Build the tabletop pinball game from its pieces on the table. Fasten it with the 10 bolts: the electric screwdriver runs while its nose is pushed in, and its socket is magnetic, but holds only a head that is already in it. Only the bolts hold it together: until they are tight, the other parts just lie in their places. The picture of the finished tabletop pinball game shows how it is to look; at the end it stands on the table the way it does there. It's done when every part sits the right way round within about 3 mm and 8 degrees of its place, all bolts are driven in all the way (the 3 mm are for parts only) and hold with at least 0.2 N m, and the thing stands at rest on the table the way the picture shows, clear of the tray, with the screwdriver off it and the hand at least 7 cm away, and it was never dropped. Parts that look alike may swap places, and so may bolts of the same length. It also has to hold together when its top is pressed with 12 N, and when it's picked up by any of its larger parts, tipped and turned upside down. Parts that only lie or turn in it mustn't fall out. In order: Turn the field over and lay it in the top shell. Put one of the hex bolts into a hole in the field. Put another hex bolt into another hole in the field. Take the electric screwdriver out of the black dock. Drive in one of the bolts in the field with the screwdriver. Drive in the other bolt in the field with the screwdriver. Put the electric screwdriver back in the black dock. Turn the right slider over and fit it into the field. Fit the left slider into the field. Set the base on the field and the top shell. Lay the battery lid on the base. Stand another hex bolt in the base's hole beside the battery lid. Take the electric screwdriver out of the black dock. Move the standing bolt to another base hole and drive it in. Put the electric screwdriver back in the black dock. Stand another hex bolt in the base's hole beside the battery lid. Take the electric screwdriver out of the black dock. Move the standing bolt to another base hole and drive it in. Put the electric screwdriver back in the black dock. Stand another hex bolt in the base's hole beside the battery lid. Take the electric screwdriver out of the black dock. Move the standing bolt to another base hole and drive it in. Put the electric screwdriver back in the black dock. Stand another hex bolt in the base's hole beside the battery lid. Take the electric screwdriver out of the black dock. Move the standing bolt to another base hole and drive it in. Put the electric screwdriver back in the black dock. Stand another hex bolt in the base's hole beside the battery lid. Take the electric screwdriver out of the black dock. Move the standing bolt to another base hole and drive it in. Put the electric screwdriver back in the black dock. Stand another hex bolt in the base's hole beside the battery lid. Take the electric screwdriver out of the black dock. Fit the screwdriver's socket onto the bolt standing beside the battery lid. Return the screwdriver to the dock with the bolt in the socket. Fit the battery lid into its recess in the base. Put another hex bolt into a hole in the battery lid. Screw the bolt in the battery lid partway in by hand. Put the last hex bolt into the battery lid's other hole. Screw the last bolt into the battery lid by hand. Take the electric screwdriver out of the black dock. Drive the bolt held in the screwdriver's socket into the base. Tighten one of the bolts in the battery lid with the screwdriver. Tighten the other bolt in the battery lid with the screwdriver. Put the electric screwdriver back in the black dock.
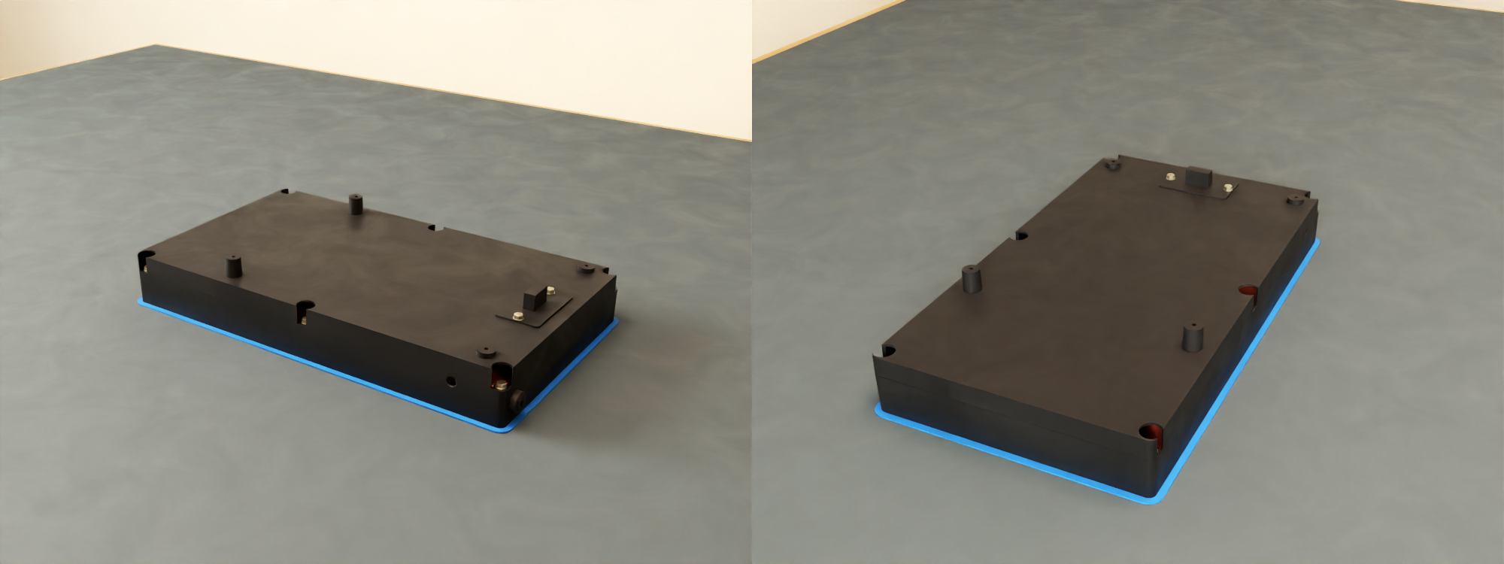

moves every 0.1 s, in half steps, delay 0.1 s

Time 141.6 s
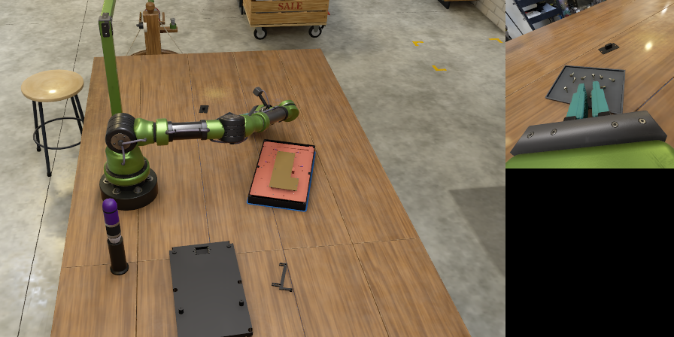C537 R488778684417545533537500593014e491731605

R503504499
hold
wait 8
R503502499
R505500497
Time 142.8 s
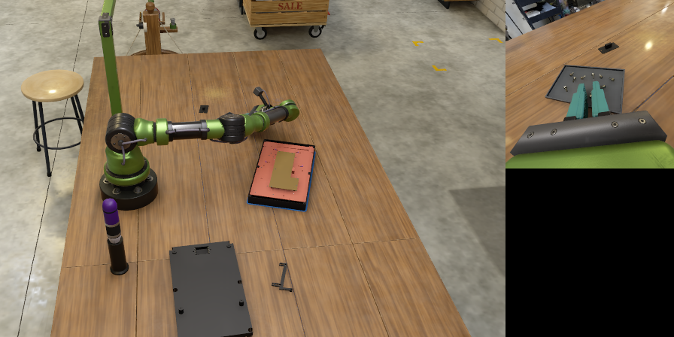C537 R489778684417545533537500593014e491731605

R505502497
R503504499
hold
R500504500501500498486
hold
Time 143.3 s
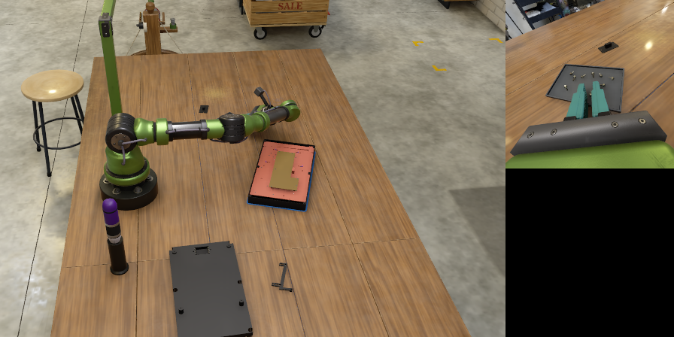C537 R489778684417545533537500593014e491731606

hold
hold
hold
hold
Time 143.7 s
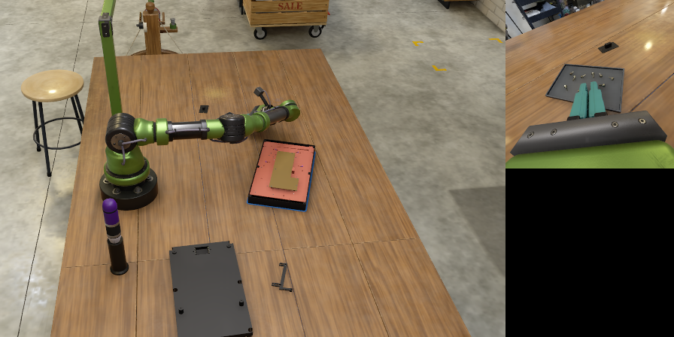C537 R489778684417545533537500593007e491731605

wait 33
R500492500
R503478499499502497500
R510462495494512492500
R519458487490522484500e506454437
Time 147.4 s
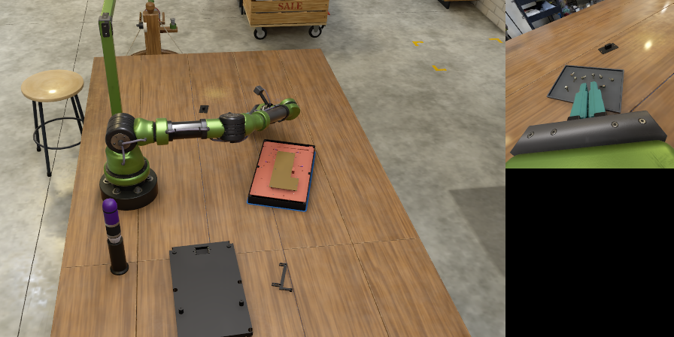C537 R489776684418546534538500593006e491729604

R527460481487532477500
R530464478483538474500
R533472475480540472500
R536482472477542474500
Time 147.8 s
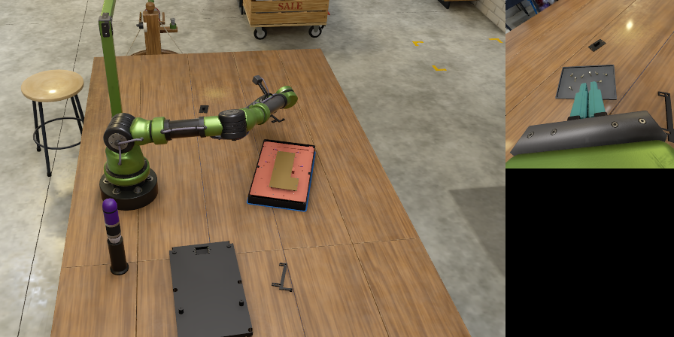C537 R495768680436562545558501582006e491717589

R537490470475542475500e478432459
R538496468471542478500
R536500467471542480500
R536504467468542481500
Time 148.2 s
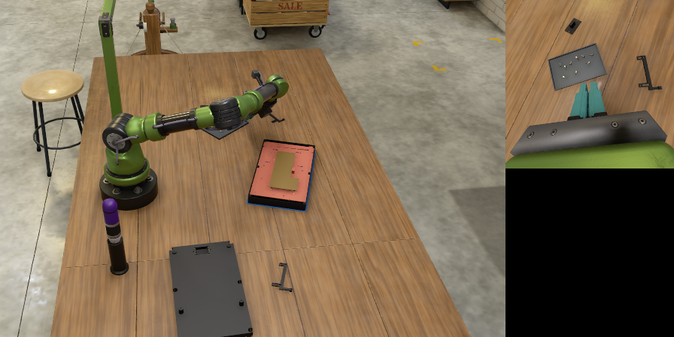C537 R503765674464581547580501559006e487701580

R534504467467542485500
R532502466466542487500
R532502466465542491500e475456538
R533504464465542493500
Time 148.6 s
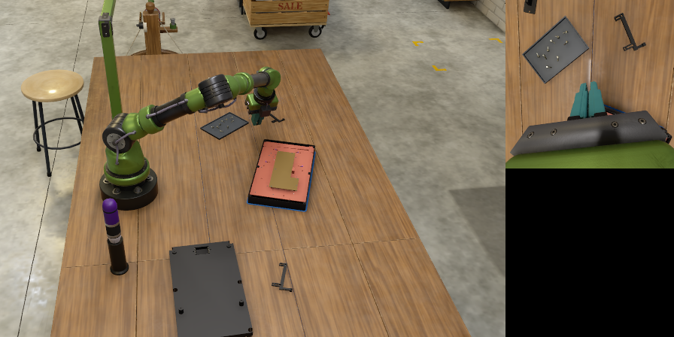C537 R510766666488594533595501531006e480686584

R531504462463542496500
R529502461463542498500
R528502461464542501500
R522502463465540503500
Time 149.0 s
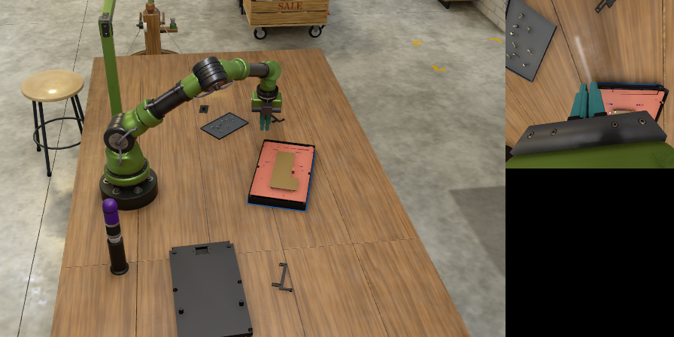C537 R517766658498600508600502498006e476681594

R519502468469536505500e508518540
R515504473475530507500
R511512478481524506500
R507520485485516506500
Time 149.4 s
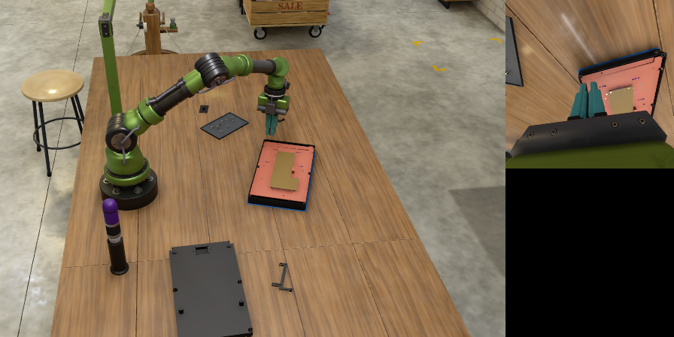C537 R522767651494599486595502470006e477684603

R505524491491508501500
R501522496
R500512500500500500500
hold
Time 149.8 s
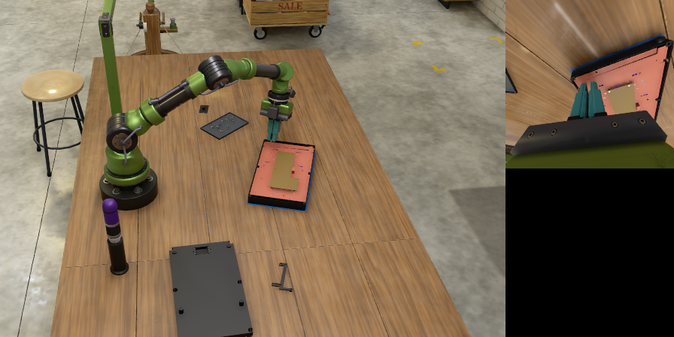C537 R523771649491597480593501463006e479688607

hold
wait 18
R500502500
R500508500
R498514499
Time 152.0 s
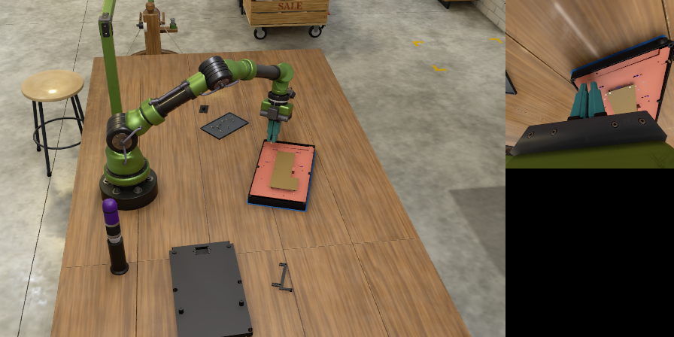C537 R523772649491597480593501463006e479688607

R498516499
R500514500
R500510500
R500506500
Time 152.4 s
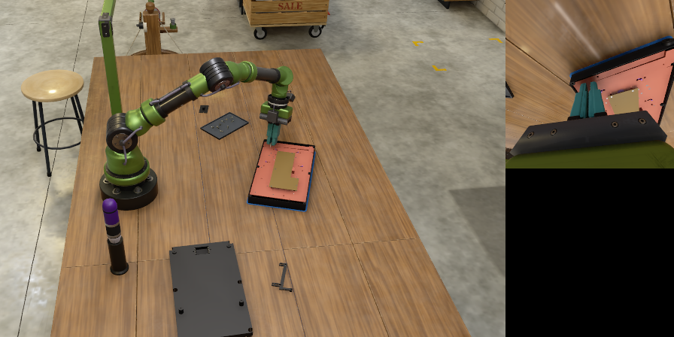C537 R523775649490597480593501463006e480689607

hold
R500502500
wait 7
R500500500500500500514
hold
hold
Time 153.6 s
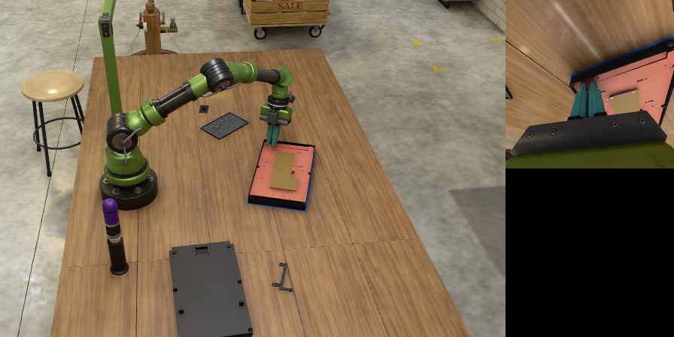C537 R523776649490597480593501463006e480690607

hold
hold
hold
R499498497504498499500
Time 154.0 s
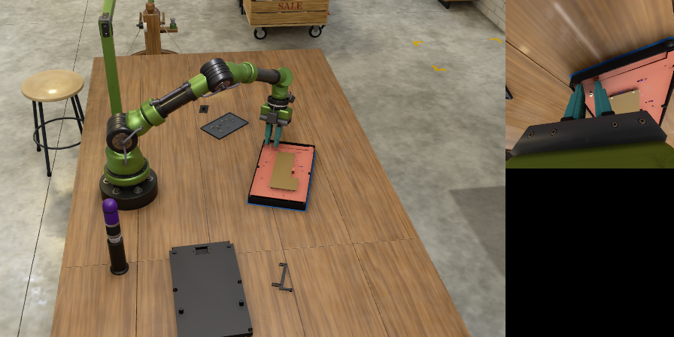C537 R523776649490597480593501463020e480690607

R497494491512494495500
R494494485517492493500
R494498485518490491500
R494500485520490492500
